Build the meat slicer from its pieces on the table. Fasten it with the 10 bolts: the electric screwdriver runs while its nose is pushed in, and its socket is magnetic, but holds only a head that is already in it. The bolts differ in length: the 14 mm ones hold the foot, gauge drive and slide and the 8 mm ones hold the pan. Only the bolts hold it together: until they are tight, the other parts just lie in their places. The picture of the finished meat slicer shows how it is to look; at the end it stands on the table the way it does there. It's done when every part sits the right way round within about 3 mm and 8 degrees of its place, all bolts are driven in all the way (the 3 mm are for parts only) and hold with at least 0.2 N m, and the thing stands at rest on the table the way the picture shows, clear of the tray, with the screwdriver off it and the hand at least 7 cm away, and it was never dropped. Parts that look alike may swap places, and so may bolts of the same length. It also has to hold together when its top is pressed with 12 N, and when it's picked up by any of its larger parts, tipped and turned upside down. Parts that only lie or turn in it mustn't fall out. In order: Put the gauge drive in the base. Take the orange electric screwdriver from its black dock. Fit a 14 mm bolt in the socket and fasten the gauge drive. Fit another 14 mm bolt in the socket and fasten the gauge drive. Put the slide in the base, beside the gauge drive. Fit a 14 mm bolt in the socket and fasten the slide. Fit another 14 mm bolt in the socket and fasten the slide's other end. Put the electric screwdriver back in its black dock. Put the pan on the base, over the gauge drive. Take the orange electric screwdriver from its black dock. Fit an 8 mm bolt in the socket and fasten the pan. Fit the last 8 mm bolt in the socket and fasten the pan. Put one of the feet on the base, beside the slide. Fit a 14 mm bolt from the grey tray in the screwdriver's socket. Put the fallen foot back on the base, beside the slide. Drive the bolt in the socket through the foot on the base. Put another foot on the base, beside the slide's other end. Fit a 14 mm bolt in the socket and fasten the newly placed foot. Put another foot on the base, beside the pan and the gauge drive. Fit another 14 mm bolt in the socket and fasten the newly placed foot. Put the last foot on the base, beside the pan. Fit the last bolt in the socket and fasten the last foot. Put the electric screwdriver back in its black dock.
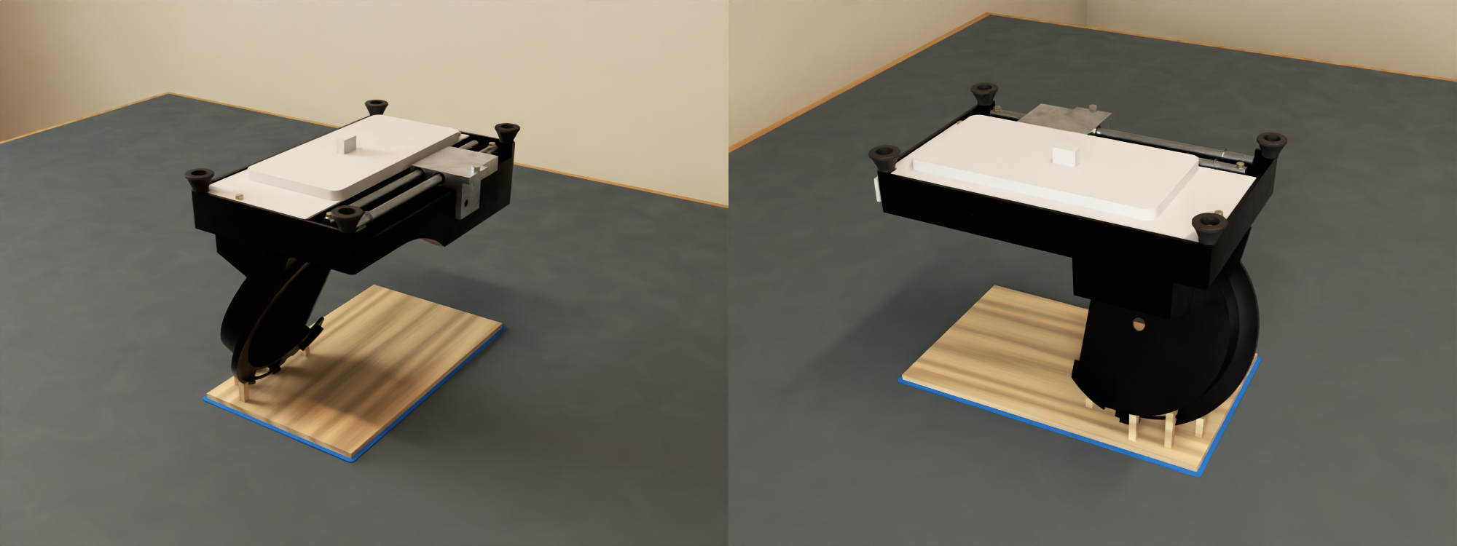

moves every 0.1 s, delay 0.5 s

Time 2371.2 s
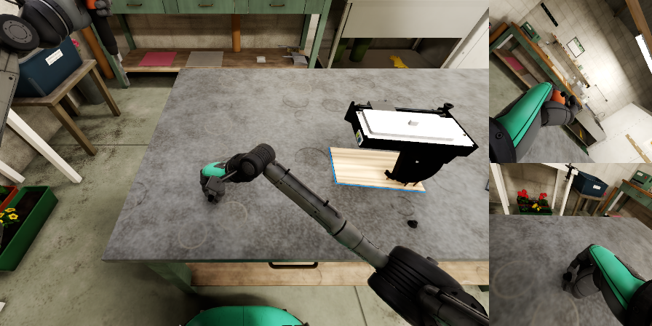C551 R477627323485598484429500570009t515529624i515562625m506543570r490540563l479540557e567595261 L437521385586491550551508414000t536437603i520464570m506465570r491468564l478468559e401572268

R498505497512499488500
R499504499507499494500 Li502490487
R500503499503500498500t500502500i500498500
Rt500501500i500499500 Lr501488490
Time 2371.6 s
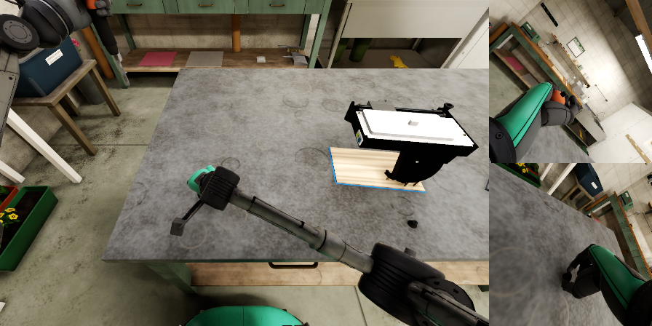C551 R476627322520596521429500570009t515529625i515562625m506543570r490540563l479540557e563595263 L437521385586491550551508414000t536437603i520464570m506465570r491468564l478468559e401572268

Rt500499500i500501500
Rt500498500i500502500
Rt500497500i500503500
Rt500496500i500503500
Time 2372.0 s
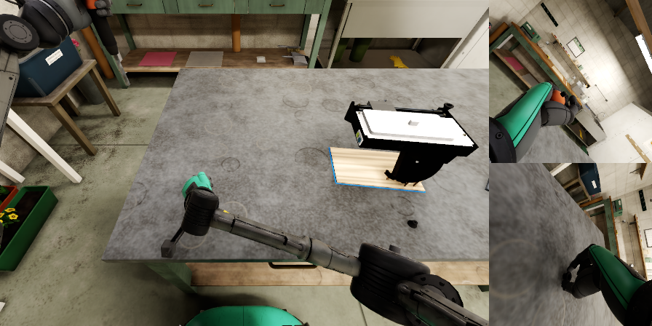C551 R476629322533588535428499570009t515529625i515562625m506543570r490540563l479540557e559595264 L437521385586491550551508414000t536437603i520464570m506465570r491468564l478468559e401572268

Rt500493500i499506500m500500501r500500501
Rt500493500i499506500m500500502r500500502l500500501
Rt500496500m500500502l500500502
Rt500499500i500503500m500500502r500500502 Lr500488490
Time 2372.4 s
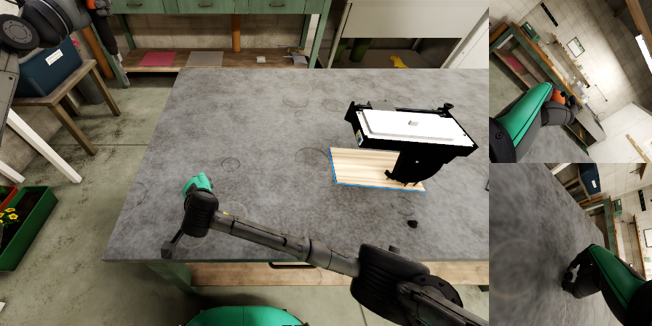C551 R476629322533588535428499570010t515528625i515563625m506543570r490540563l479540557e558595263 L437521385586491550551508414000t536437603i520464570m506465570r491468564l478468559e401572267

R500498500m500500502
R500494500l500499501
R500489500499500500500t500501500r500500501
R500483500496500504500
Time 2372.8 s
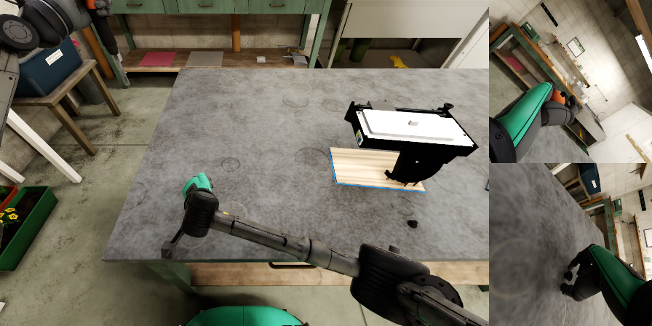C551 R476629322533588535428499570020t515521625i515570625m506543572r490540564l478540557e558595263 L437521385586491550551508414000t536437603i520464570m506465570r491468564l478468559e401572268

R501479502491500509500
R503479503484500515500 Lm499493486
R504482503478500520500
R504486503480500519500e511499501
R503491502486500514500e512496504 Lr499487491
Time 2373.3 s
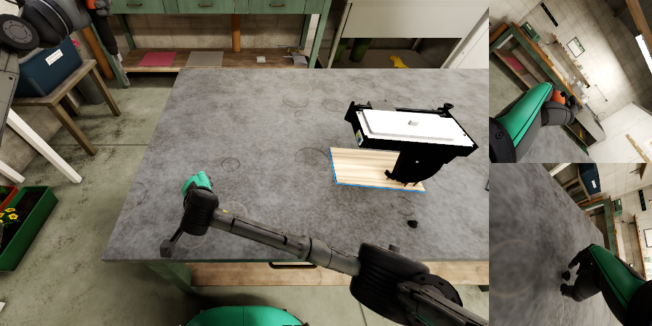C551 R476627322533588534428500570021t515521625i515572625m506543574r490540566l478539559e558594264 L437521385586491550551508414000t536437603i520464570m506465570r491468564l478468559e401572268

R501496501493500508500
hold
Lm500492486
hold
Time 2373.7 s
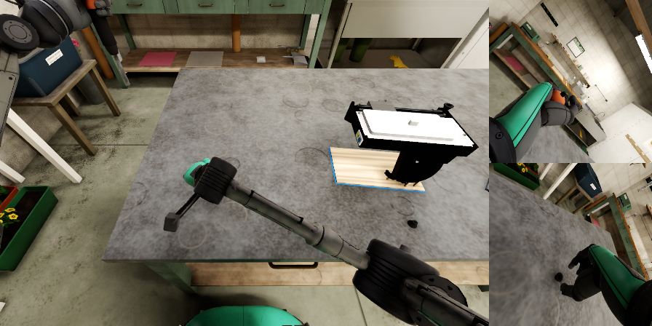C551 R476619322514598514428500570021t515522624i515572625m506543574r490540566l478539559e561594264 L437521385586491550551508414000t536437603i520464570m505465570r491468564l478468559e401572268

hold
hold
Lm501493486r500488490
hold
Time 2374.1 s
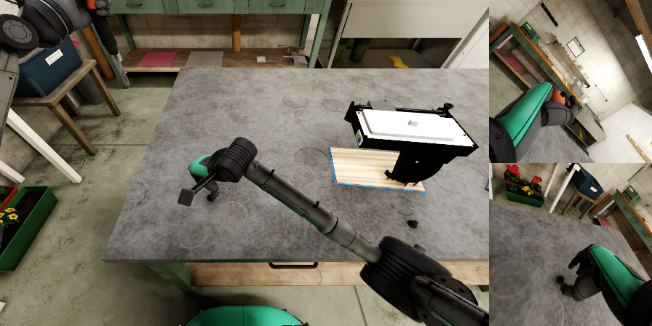C551 R476617322500600501428499570021t515522625i515572625m506543574r490540566l478539559e564593265 L437521385586491550551508414000t536437603i520464570m505465570r491468564l478468559e401572267

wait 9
Lm500492486
hold
hold
Lr501487491
hold
hold
hold
hold
Li501489487
Lr500488490
hold
hold
hold
hold
hold
hold
Lm499493486
hold
Lr499488491
hold
hold
hold
Lm500493486
hold
hold
Lm501492486r500488490
Li502489487
hold
hold
hold
hold
hold
hold
hold
Lr501487491
hold
hold
Lm500493486
hold
hold
hold
Lr500488490
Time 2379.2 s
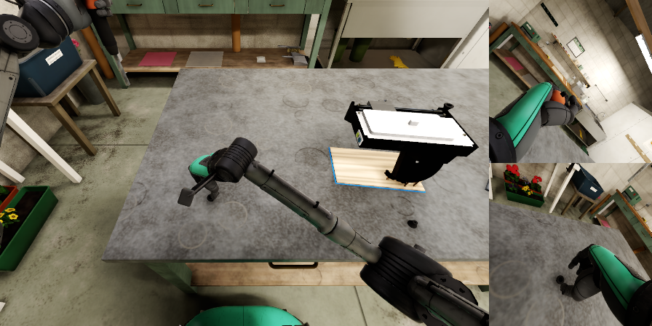C551 R476617322500600501428499570021t515522625i515572625m506543574r490540566l478539559e564593265 L437521385586491550551508414000t536437603i520464570m505465570r491468564l478468559e401572268

hold
hold
hold
hold
hold
hold
hold
Lr499488490
hold
Lm499492486
hold
hold
hold
hold
Lm500493486
hold
Lr500487491
hold
Lm501492486
hold
hold
hold
hold
hold
hold
hold
Lr501488490
hold
Lm500493486
hold
hold
hold
hold
hold
Lr500488491
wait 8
Lm499492486
Rt500498500i500503501m500500502
Rt500490501i501510501m499499513 Lr499488490
Rt500478501i504522501m498514536
Rt501474500i506525500m497549547
Rt500476497i505519498m501561534 Lm500493486
Ri505512497
Rt500494498m502521500
hold
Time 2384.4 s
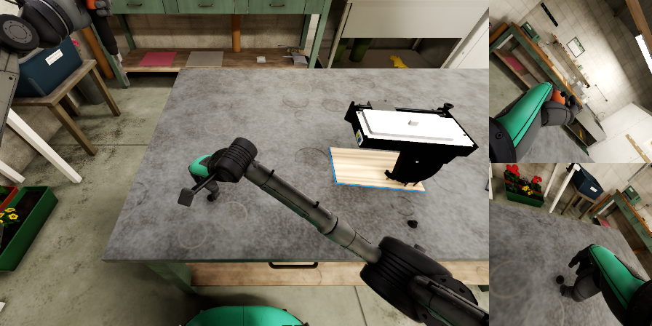C551 R476617322500600501428499570030t515516625i516579626m506542583r490540566l478539559e564593265 L437521385586491550551508414000t536437603i520464570m505465570r491468564l478468559e401572268

Lm501492486r500488491
hold
hold
hold
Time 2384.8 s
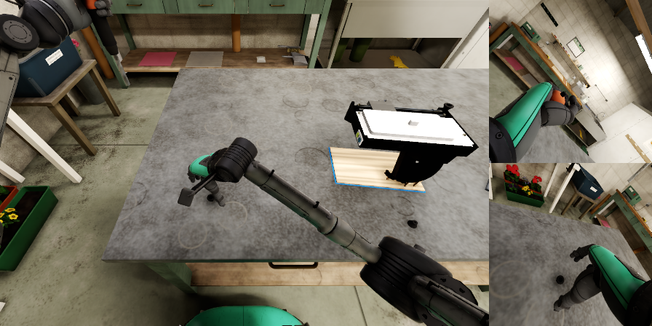C551 R476617322500600501428499570096t515489623i522604625m506602626r490540566l478539559e564593265 L437521385586491550551508414000t536437603i520464570m505465570r490468564l478468559e401572268

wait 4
Lr501488490
Rt500504501i500497501m500498500
R501499499499502500500t500507501i500493501m500494500
R501499500499504500500t500507501i500492501m500493500 Lm500493486
R500499500500508500500t500508501i500493501m500490501
R500500500500512500500t500508500i500493500m500494500
R500500500500515500500t500511500i500489500m500491500
R501499500500517500500t500512500i500488500m500488500
R501499501500519500500t500513500i500487500m500488500
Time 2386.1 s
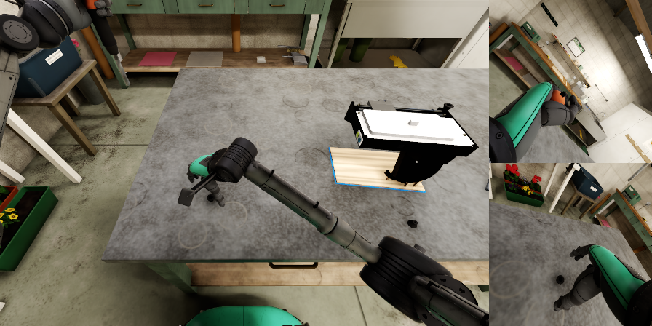C551 R476617322500600500429500571096t515492624i524602625m506603625r490540566l478539559e564593265 L437521385586491550551508414000t536437603i520464570m506465570r491468564l478468559e401572268

R501500501500520500500t500512500i500488500m500488500
R501501500500518500500t500511500i500489500m500488500 Lr500487491
R500500500500513500500t500508500i500495500m500493500
R500499500500507499500t500502500i500496500m500495500
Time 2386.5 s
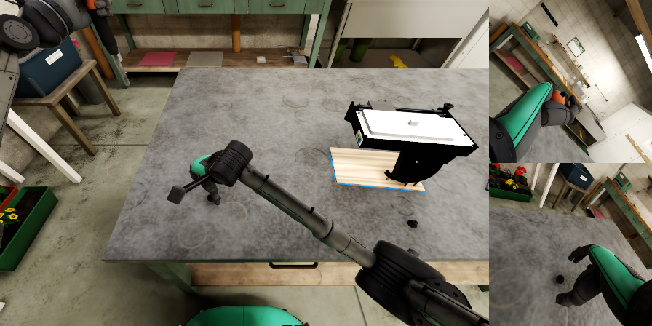C551 R476617323500600500442500581074t515503624i523591625m506593625r490540566l478539559e561595263 L437521385586491550551508414000t536437603i520464570m506465570r491468564l478468559e401572268

Rt500502500m500497500
Rt500502500i500497500r500500499
Rt500509498i500495499m500495498r500500497l501501498 Lm499492486
Rt500501500i500501500m501500500r500500499l501500499
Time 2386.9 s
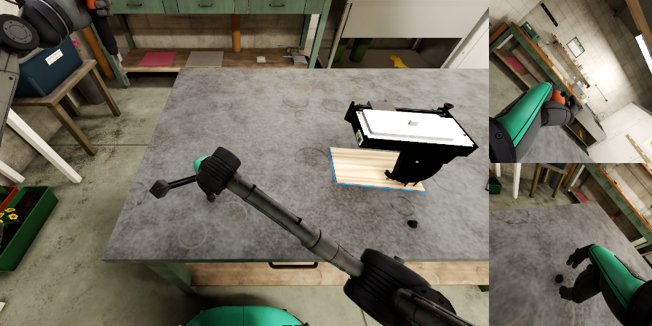C551 R477617323499600500467500594043t515518624i523575625m506577625r490540566l478539559e556596261 L437521385586491550551508414000t536437603i520464570m506465570r491468564l478468559e401572268

Ri500502500m500501500r500500501l500500501
Rm500502501
Rl500500501
Rt500499500
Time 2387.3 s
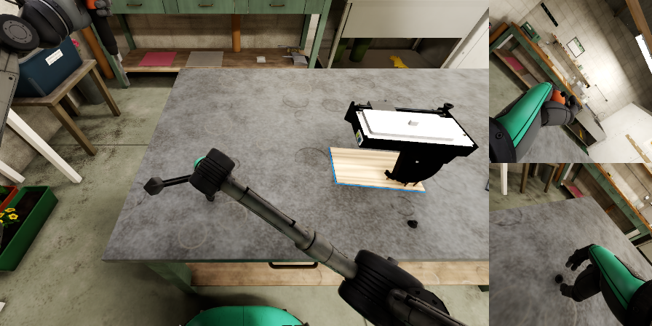C551 R477617323500600500473500596035t515522624i523571625m506572625r490540566l478539559e554596261 L437521385586491550551508414000t536437603i520464570m506465570r491468564l478468559e401572267

Lm500493486
hold
hold
Lr499488490
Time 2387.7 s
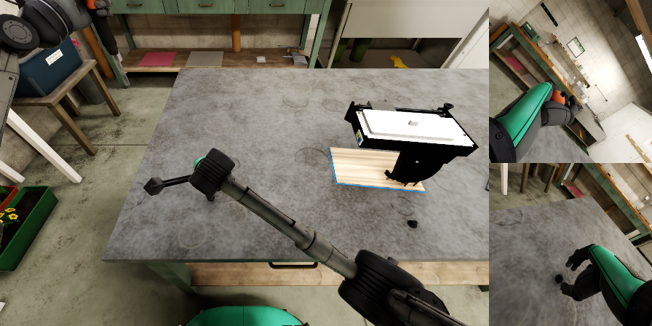C551 R477617323500600500473500596034t515522624i523571625m506571625r490540566l479539560e554596261 L437521385586491550551508414000t536437603i520464570m505465570r491468564l478468559e401572268

Lm501492486
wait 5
Lr500488490
hold
hold
Lm500492486
hold
Li502489488
hold
hold
hold
hold
Lr501487491
hold
hold
Li502490487
hold
hold
Lr500488490
hold
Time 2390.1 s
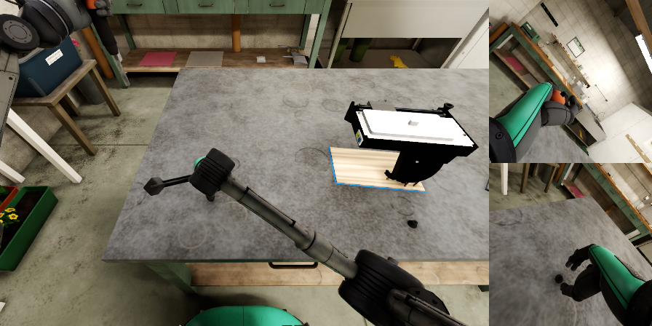C551 R477617323500600500473500596034t515522624i523571625m506571625r490540566l479539560e554596261 L437521385586491550551508414000t536437603i520464570m506465570r491468564l478468559e401572268

hold
hold
Lm499492486
hold
hold
Li501490487
Lr499488491
Lm500492486
hold
hold
hold
hold
hold
Lm501492486r500488490
hold
hold
hold
hold
hold
hold
hold
Lr501487491
Lm500492486
hold
Li502490487
hold
hold
hold
Lr500488490
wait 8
Lr499488491
hold
hold
hold
hold
Lm499492486
hold
hold
hold
Lm500492486
Lr500488490
hold
hold
hold
hold
Li501490487m501492486r501487491
hold
hold
hold
hold
R500503500
R500507500500499500500
R500514500500498500500 Lm500492486
R500520500500498501500e507502498 Lr500488490
R500520500501498501500
R500515500
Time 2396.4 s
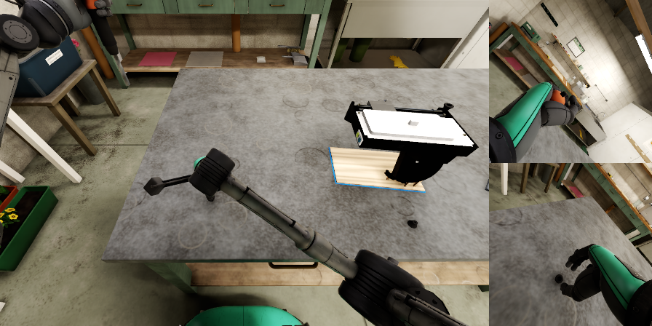C551 R476617323500600500473500596034t515522624i523571625m506571625r490540566l479539560e554596260 L437521385586491550551508414000t536437603i520464570m506465570r491468564l478468559e401572268

R501510499
R501506499500500500500
hold
R500501500
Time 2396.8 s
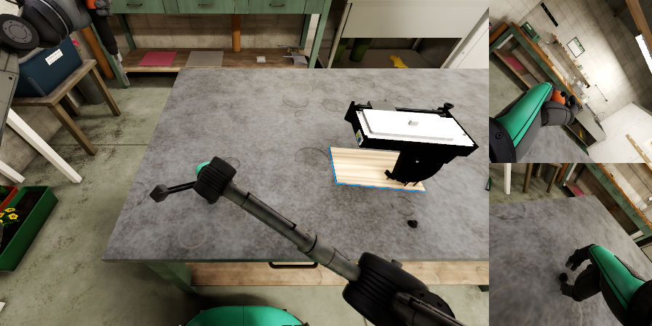C551 R476624323500600500470500595034t515522624i523572625m506571625r490540566l479539560e556597260 L437521385586491550551508414000t536437603i520464570m506465570r491468564l478468559e401572268

Rt500503500i500497500m500497500
Rt500505500i500496500m500495500
Ri500496500
Ri500499500m500499500 Lr499488491
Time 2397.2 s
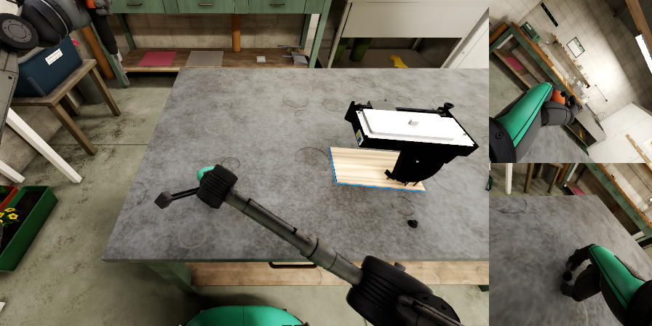C551 R477628323500600500469500595034t515522624i523572625m506571625r490540566l479539560e557598258 L437521385586491550551508414000t536437603i520464570m506465570r491468564l478468559e401572268

Rt500502500i500499500m500499500r500500498l500500498
hold
Rt500502500i500499500m500498500r500500498l500501498
Ri500499500r500501498
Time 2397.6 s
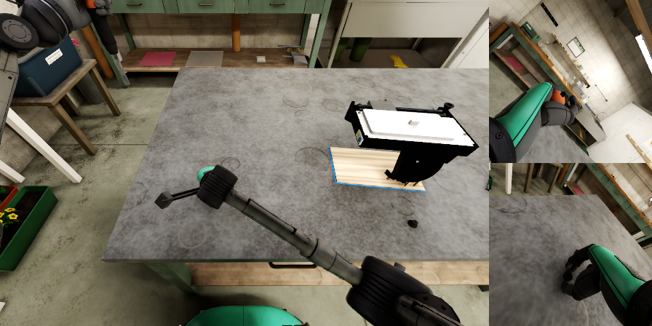C551 R476628323499600500469500595027t515526624i523568625m506568625r490540566l479539560e557598258 L437521385586491550551508414000t536437603i520464570m506465570r491468564l478468559e401572268

Rt500502500i500499500
Ri500499500m500499500
Ri500498500m500499500l500500499 Li502490487
Rt500501500m500498500 Lr500488490
Rt500502500 Lm499492486
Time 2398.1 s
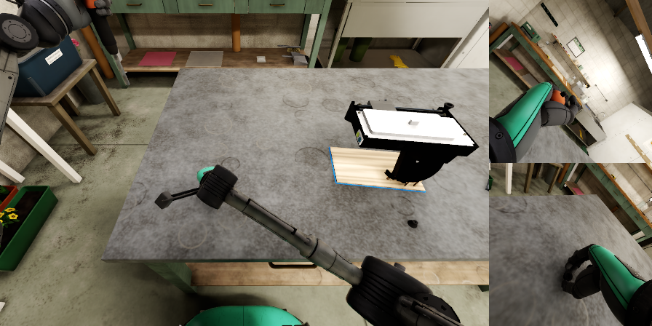C551 R476628323499600500469500595022t515529624i523567625m506565625r490540563l479540557e557598258 L437521385586491550551508414000t536437603i520464570m506465570r490468564l478468559e401572268

Ri500499500
Rt500502499i500499500m500498499
Rt500502499
Ri500499500 Lm500492486
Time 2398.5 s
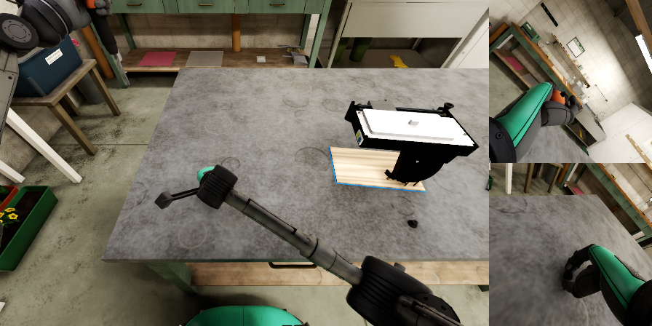C551 R476628323499600500469500595020t515530624i523565625m506565625r490541563l478540557e557598258 L437521385586491550551508414000t536437603i520464570m506465570r490468564l478468559e401572268

Lr501487491
hold
hold
hold
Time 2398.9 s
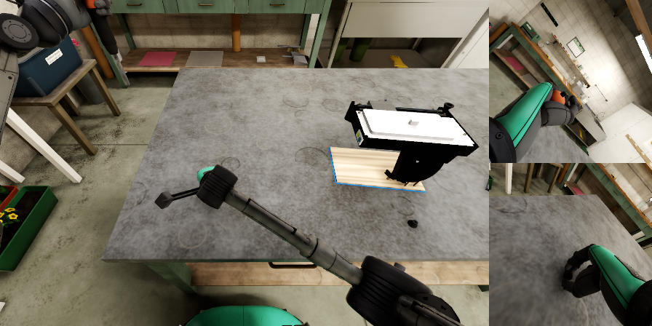C551 R476628323499600500469500595018t515530624i523564625m506564625r490541562l478540556e557598258 L437521385586491550551508414000t536437603i520464570m505465570r491468563l478468559e401572268

hold
Lm501492486
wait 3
Lr500488490
hold
R500499499
R500497499
R500494500 Lm500492486
R501487501
R501482500
R500481499
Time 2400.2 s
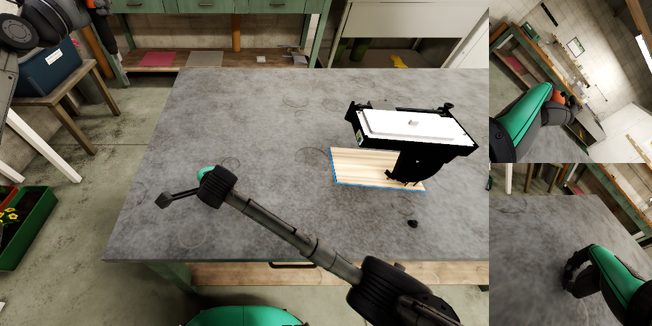C551 R476628323499600500469500595018t515530624i523563625m506564625r490541562l478540556e557598258 L437521385586491550551508414000t536437603i520464570m506465570r491468564l478468559e401572268

R500484499 Lr499488491
R500490500
hold
hold
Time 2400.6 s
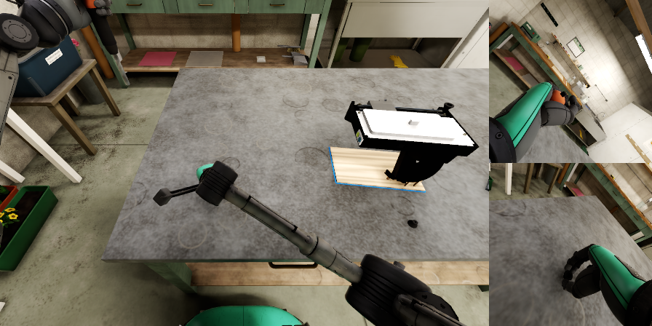C551 R477624324499600500469500595018t515530624i523563625m506564625r490541562l478540556e557597259 L437521385586491550551508414000t536437603i520464570m506465570r491468564l478468559e401572268

hold
Lm499492487
hold
hold
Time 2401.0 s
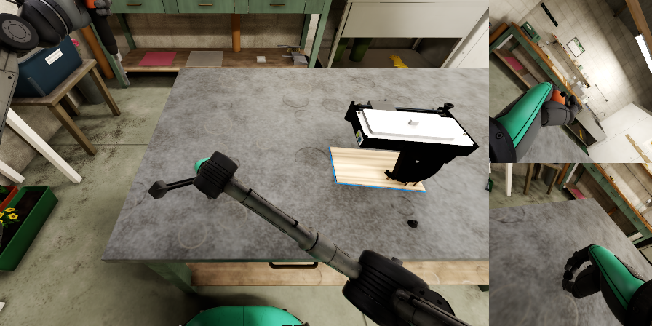C551 R477619323499600500469500595018t515530624i523563625m506564625r490541562l478540556e556596260 L437521385586491550551508414000t536437603i520464570m506465570r490468564l478468559e401572267

hold
Lm500492486r500488491
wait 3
Rt499502500
Li501489487
Lm501492486r501488490
hold
Rt500503499
hold
hold
R501498500m500498500
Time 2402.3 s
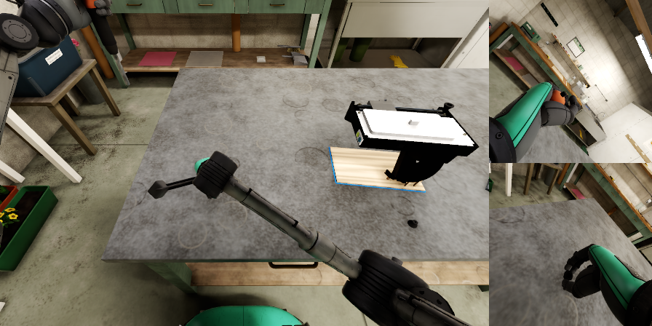C551 R477619323499600500469500595018t515530624i523563625m506564625r490541562l478540556e556596260 L437521385586491550551508414000t536437603i520464570m505465570r491468564l478468559e401572268

R503493503
R507485507500499500500
R511475513500498500500e509489516
R515467518500498501500e514482525
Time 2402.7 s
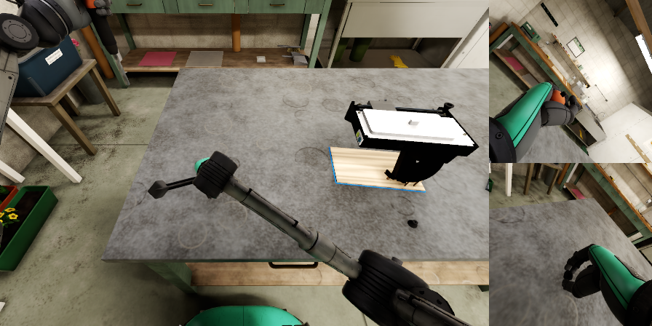C551 R477619323499600500469500595018t515531624i523563625m506564625r490541562l478540556e556596260 L437521385586491550551508414000t536437603i519464570m506465570r491468564l478468559e401572268

R517462521500498501500e519476531
R517461522500498501500e520472532 Lm500492486r500487491
R517459523500498501500t501502500i500499500
R517460522500498501500
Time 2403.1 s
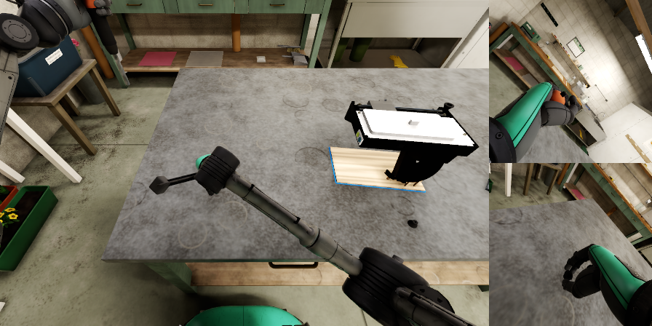C551 R478616325499600500469500595018t515531624i523563625m506564626r490541562l478540556e556596262 L437521385586491550551508414000t536437603i519464570m506465570r491468564l478468559e401572268

R517461521500498501500
R518462521501497501500m500498499 Li502490487
R521467521
R526473520500498500500t499502499
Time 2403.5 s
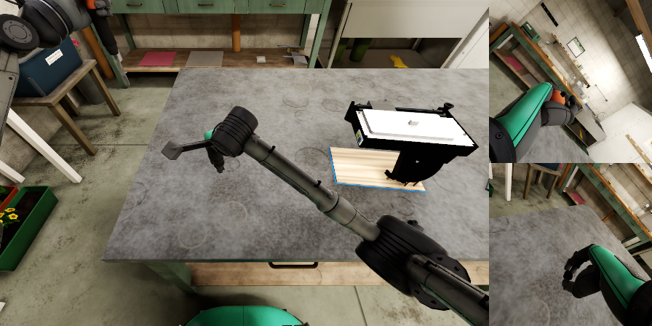C551 R485601334498600501466499594018t515531624i523563625m506564626r490541562l478540556e564586274 L437521385586492550551508414000t536437603i519464570m506465570r491468564l478468559e401572267

R533482518500498501500
R539490515501498501500
R544496513501498501500
R546498512500498501500t500503500e530497492
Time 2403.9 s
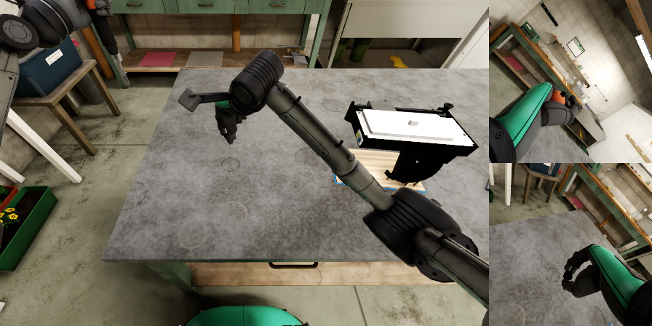C551 R492584343497600501463498593018t516530624i524563625m506563626r490541562l478540556e566578281 L437521385586491550551508414000t536437603i520464570m506465570r491468564l478468559e401572268

R547500513500498501500 Lr500488490
R547499515501498500500
R546499514500498500500
R545500513500498501500
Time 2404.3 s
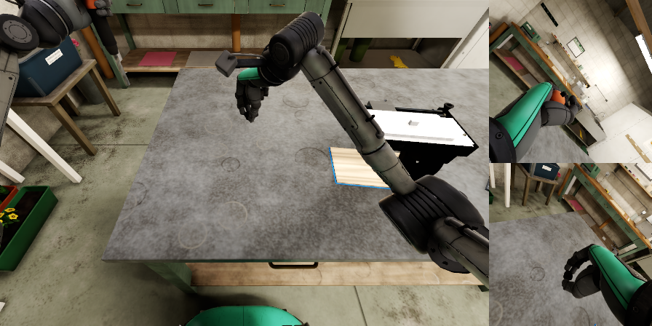C551 R506576351496600501460497592018t515530624i524563625m506563625r490541562l478540556e573574282 L437521385586491550551508414000t536437603i520464570m506465570r491468564l478468559e401572267

R546501514501498501500
R546502514501498501500
R547502514500498501500 Lm499493486
R547501514500498500500
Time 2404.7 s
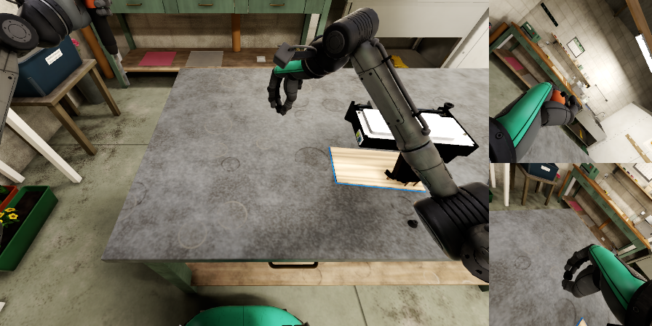C551 R526576357495600502457496590017t515531625i524563625m506563625r490541562l478540556e584573279 L437521385586492550551508414000t536437603i520464570m506465570r491468564l478468559e401572267

R548500514501498500500
R547500513501498501500
R545500512501498501500
R539500510501498500500 Lm500493486
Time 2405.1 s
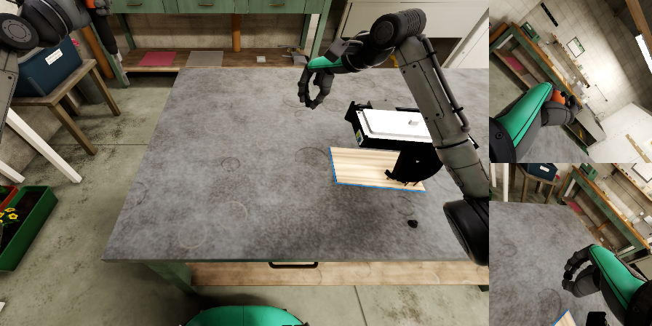C551 R546576363493600502454495589017t515531625i524563625m506563625r490541562l478540556e592571275 L437521385586491550551508414000t536437603i520464570m506465570r491468564l478468559e401572268

R528500507
R517499504500499500500
R508499501
Rt501502499
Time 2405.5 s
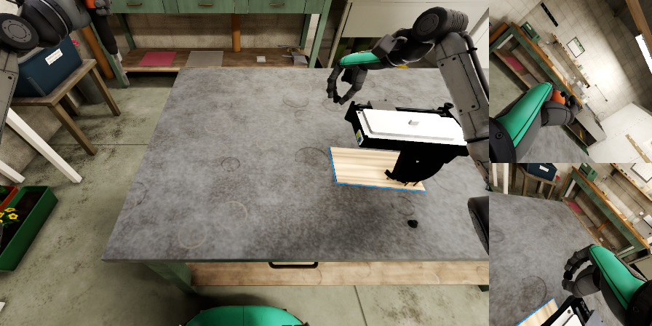C551 R566577369492600502451494587017t515531625i524563625m506563625r490541562l478540556e597567274 L437521385586491550551508414000t536437603i520464570m505465570r491468564l478468559e401572267

hold
Lm501492486
hold
Rt499502500 Lr499488491
